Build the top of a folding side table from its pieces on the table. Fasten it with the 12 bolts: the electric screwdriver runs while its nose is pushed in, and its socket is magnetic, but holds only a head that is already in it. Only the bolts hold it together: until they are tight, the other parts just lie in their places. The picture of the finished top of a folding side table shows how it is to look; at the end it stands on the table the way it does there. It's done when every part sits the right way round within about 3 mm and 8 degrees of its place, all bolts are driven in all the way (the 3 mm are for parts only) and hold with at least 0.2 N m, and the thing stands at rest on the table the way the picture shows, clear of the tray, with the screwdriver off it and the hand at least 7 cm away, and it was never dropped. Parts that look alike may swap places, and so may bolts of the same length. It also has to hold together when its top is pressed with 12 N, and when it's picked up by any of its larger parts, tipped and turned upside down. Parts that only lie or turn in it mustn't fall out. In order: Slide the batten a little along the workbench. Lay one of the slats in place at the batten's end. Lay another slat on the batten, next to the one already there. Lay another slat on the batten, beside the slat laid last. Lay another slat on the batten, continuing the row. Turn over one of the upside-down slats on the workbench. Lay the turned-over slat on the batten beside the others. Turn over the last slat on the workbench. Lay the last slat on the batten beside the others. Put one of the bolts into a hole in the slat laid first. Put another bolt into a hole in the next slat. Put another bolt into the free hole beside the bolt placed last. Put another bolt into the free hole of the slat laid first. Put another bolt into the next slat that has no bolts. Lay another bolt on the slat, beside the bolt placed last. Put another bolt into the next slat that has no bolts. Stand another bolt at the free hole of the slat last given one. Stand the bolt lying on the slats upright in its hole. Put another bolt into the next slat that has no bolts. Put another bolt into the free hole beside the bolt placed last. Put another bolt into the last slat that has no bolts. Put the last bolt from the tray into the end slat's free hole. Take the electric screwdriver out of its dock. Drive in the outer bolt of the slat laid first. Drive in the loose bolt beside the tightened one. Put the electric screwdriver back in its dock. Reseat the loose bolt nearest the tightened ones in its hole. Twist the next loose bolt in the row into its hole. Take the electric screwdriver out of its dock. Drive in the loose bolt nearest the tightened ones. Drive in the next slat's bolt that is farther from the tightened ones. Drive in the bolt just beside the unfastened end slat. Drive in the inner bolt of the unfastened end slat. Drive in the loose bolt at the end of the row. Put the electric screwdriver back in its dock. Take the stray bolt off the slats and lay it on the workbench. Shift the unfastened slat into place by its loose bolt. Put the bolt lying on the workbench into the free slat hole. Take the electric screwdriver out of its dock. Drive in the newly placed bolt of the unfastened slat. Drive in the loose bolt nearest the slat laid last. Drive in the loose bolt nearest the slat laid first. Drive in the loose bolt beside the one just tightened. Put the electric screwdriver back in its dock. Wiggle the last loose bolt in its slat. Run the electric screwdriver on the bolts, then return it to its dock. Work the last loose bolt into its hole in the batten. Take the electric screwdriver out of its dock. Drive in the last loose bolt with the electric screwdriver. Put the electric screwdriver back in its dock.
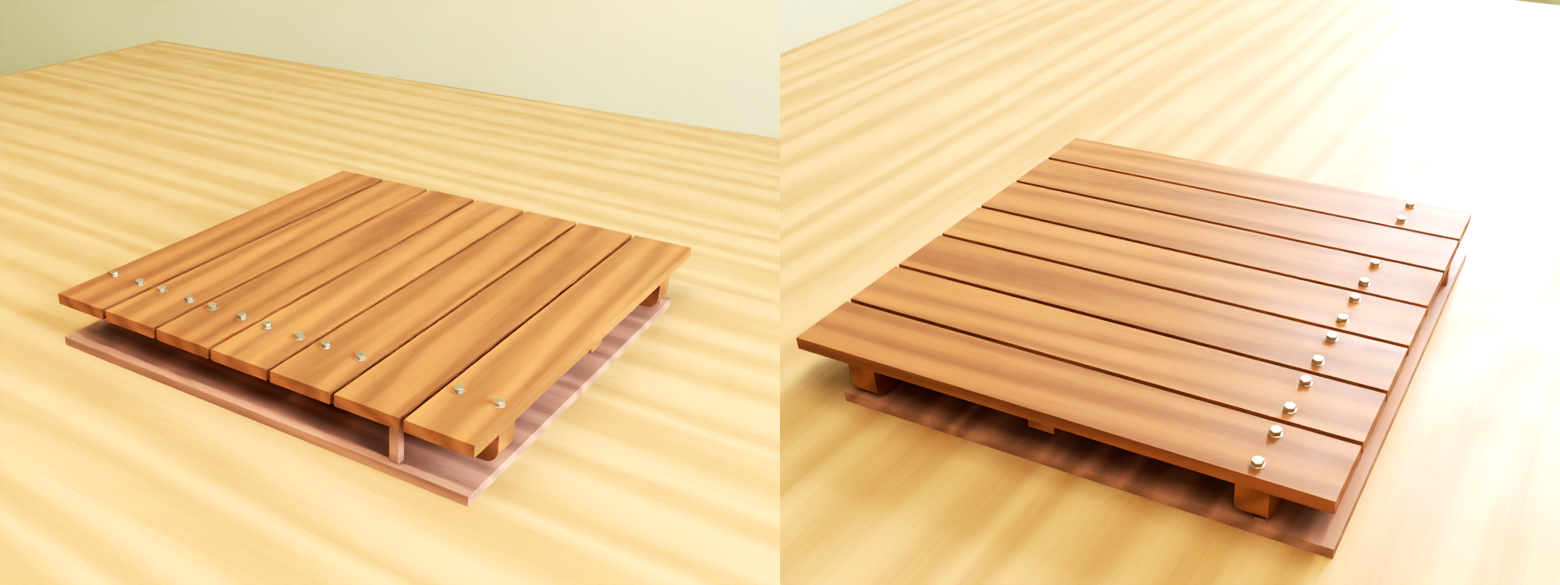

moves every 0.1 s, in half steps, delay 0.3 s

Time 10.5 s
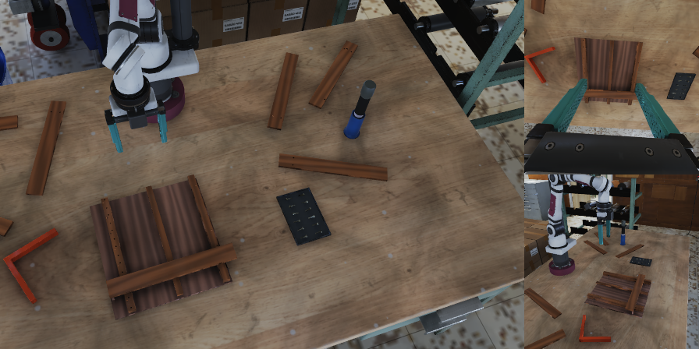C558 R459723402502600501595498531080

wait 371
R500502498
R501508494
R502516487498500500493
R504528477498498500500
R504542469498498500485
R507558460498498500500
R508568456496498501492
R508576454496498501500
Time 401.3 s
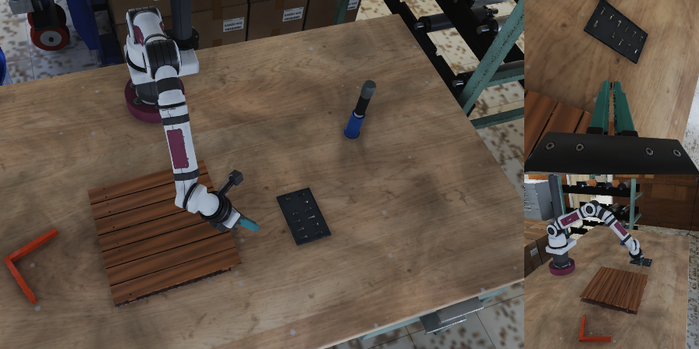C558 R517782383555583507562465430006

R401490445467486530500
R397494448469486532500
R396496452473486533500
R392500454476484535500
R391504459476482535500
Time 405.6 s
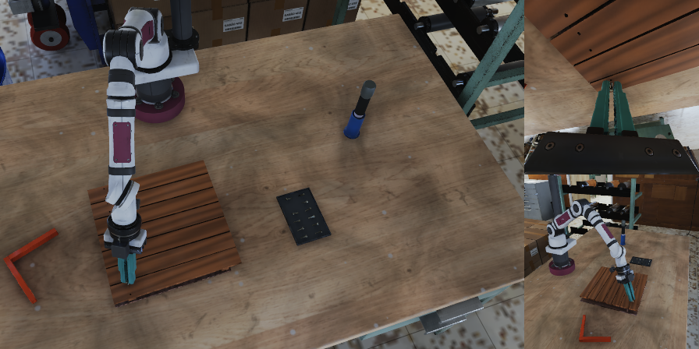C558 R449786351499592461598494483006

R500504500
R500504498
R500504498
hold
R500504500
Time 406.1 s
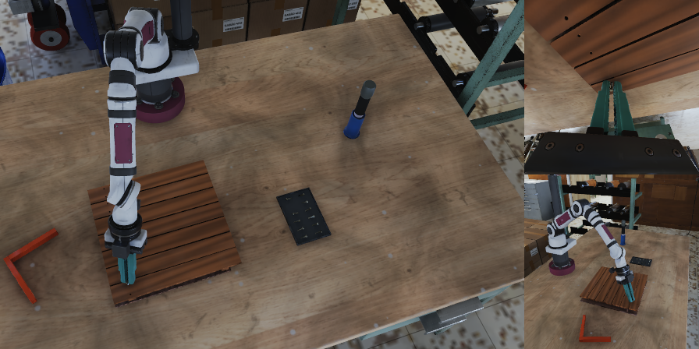C558 R449787351498592460598495483006

R500506500
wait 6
R500504500
hold
R500502502
hold
R500502500
R500502500
R500502500
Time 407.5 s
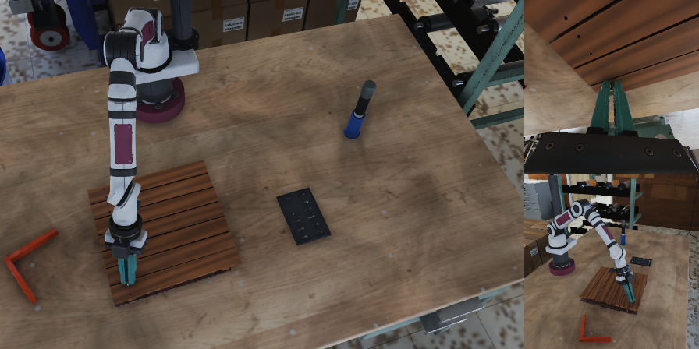C558 R449788351498592460598495483006

R500502500
hold
hold
hold
hold
hold
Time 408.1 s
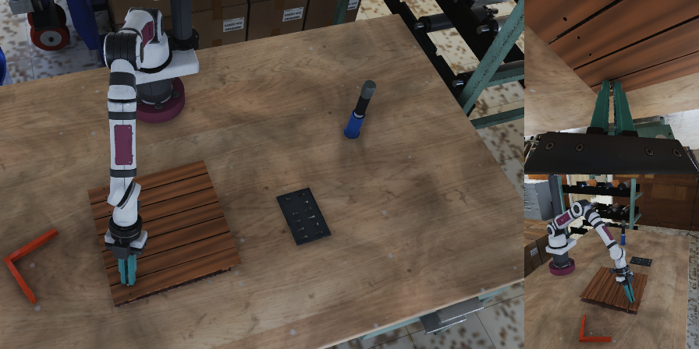C558 R449788351498592460598495483006

R500502500
R500502500500500500515
R500502498500500500506
hold
R500500500
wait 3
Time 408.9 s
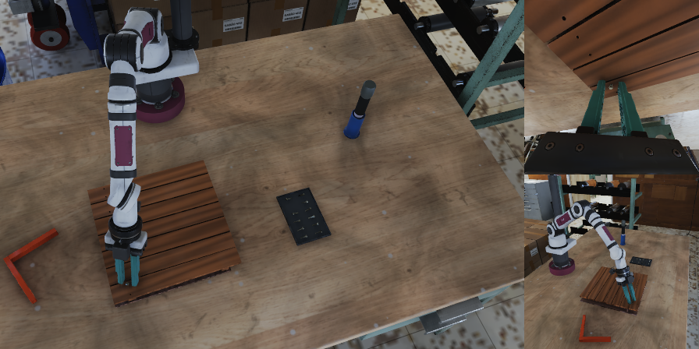C558 R449789351498592460598495483012

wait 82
R500498500
R500494500
R502488502
R511484502501504496500
R523480506504508491504
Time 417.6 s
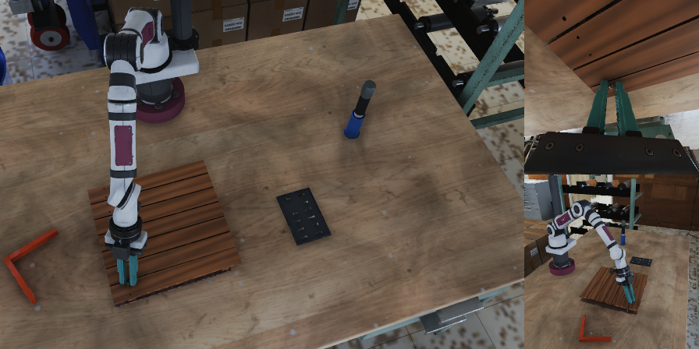C558 R449788351498592460598495483012

R540476509505512485500
R560476516508516478503
R577480523513520473500
R590484526517522469500
R601488530518522466500
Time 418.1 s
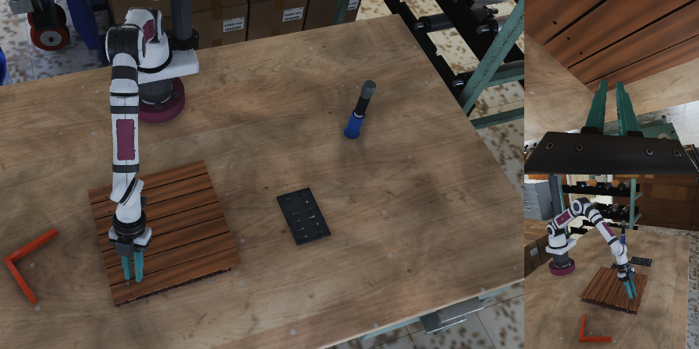C558 R456783353503593463596487476016

R606490536520520466503
R607494540522518465500
R603498542524518465504
R602502545526516465500
R598506547528516466500
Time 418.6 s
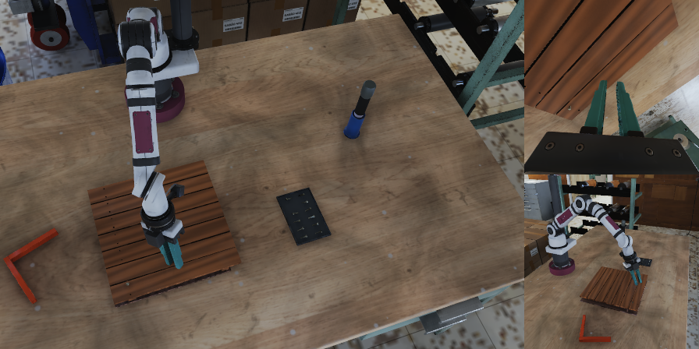C558 R482779361523594476583468454015

R596510550531514468500
R595512552533514470500
R593514554535514471500
R590516557537514471505
R586516560539514471500
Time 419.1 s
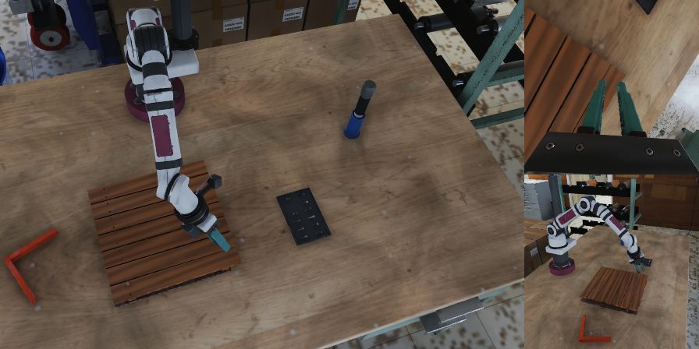C558 R508781374547588494564462433019

R584518562540514472500
R582520562542514474500
R578522559542514474500
R568524553538514477500
R555524543531512482500
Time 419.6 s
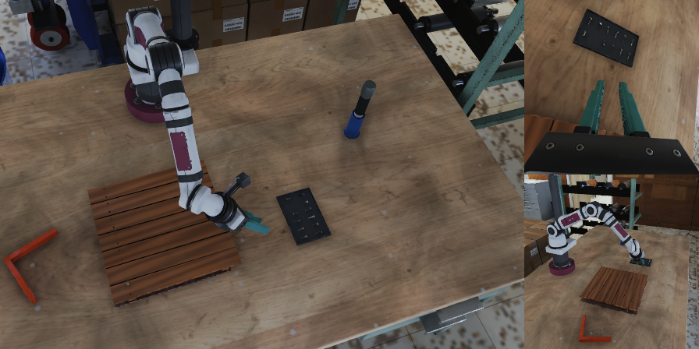C558 R532785391567573516546476414024

R538522530524510487503
R526518520517506491500
R514516510509504494500
R505512505504502497494
hold
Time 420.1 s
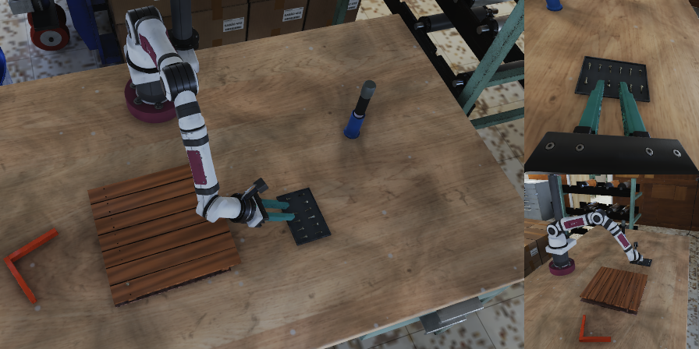C558 R546791403579555527534497406027

hold
hold
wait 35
R500500500500500500495
R502502500
R506504501500500500492
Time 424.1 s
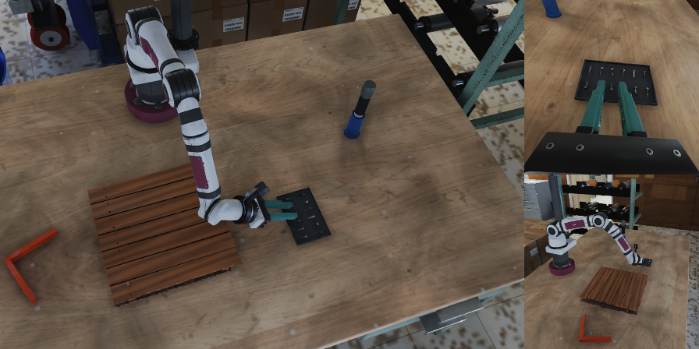C558 R548793404581553527533499405021

R509508504500502500500
R509512504
R507514503
R504512501
R502508500
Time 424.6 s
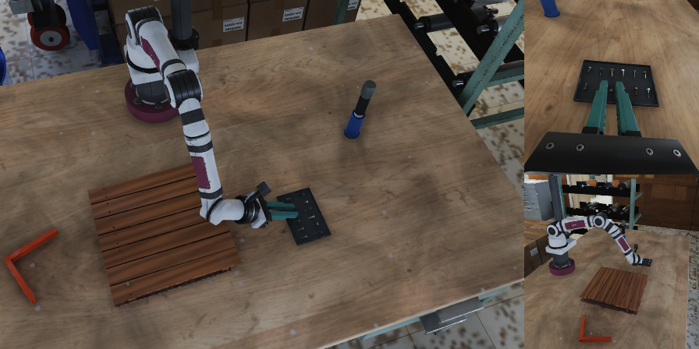C558 R549795404581553527532499405013

R500506498
hold
R500502500
R500500500500500500487
hold
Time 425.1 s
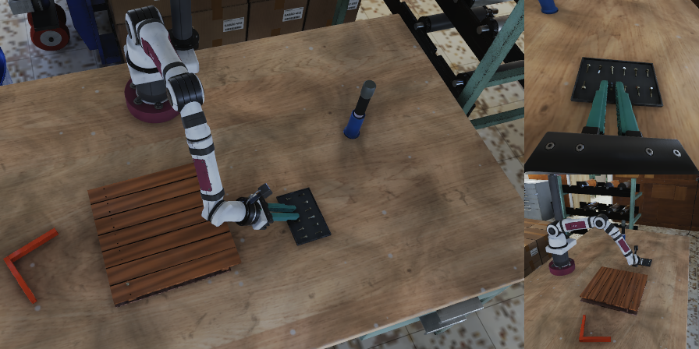C558 R550797404581553527532499405013

R500500500
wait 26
R500498500
R500494500
R498486498500500502500
R491478496499498504500
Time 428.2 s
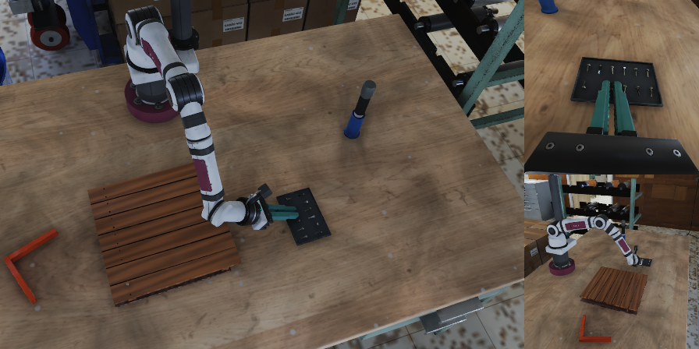C558 R550797404581553527532499405006

R478470490498494511500
R465464486497492517500
R447462479494492523500
R430464470491492530500
R414470465488494537500
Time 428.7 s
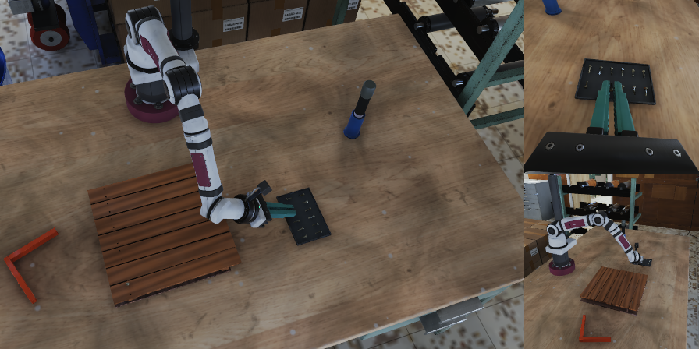C558 R545790402576559528535500406006

R405476460487496541500
R401482457489498543500
R396484456490502545500
R395490458489506543500
R393494458489508543500
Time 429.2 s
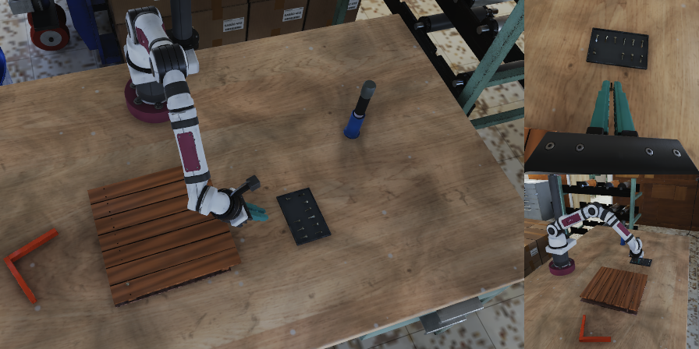C558 R522783392552582523538502408006

R393498460489508543500
R392500463489510543500
R392502465489510541500
R392502465489512541500
R390502465489512543500
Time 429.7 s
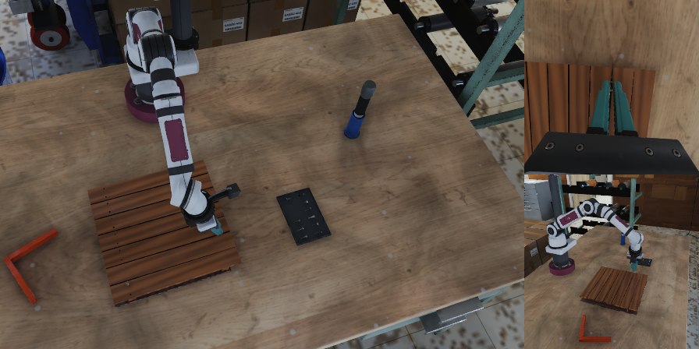C558 R494781381519597512530506405006

R390502467489512541500
R393502469489512541500
R395502470489510541500
R404504473488510537500
R421508478489508530500
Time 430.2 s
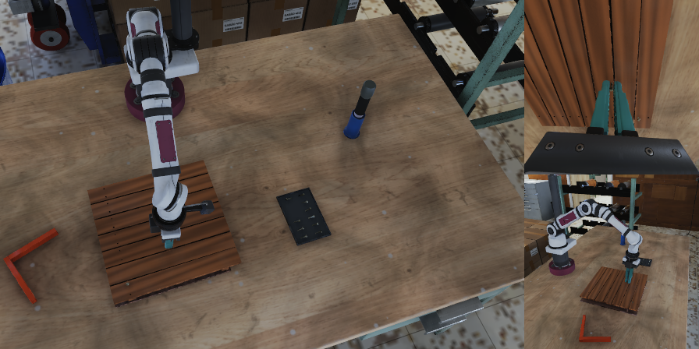C558 R465781372485599502517505402006

R440512482492506524500
R459516487493504516500
R476516492496502509500
R489516496499500504500
R498510498
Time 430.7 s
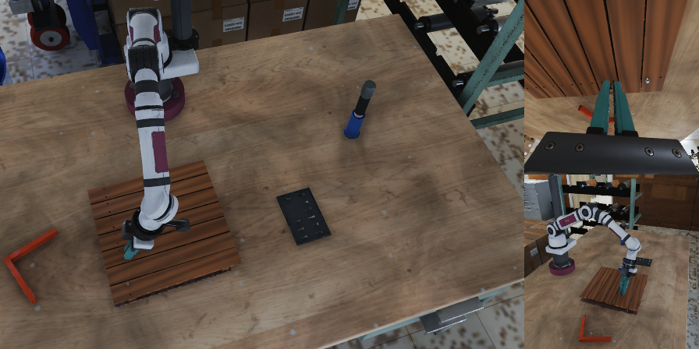C558 R445784366462592496509499400006

hold
hold
hold
hold
hold
hold
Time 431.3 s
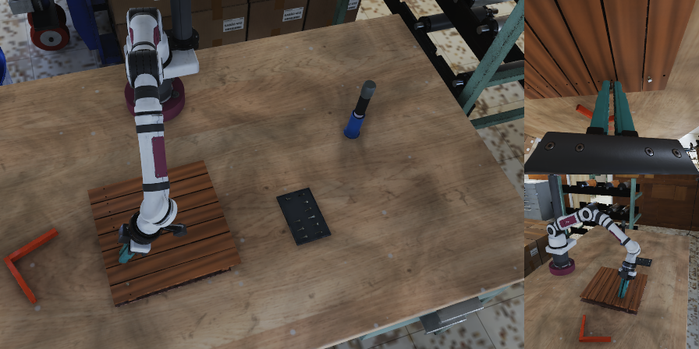C558 R444786366460592495509499400006

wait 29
R500502500498500500500
R502504500498500502500
R502504500498500502500
R500504500
R500504500
R498504500
R498504500
R498504500
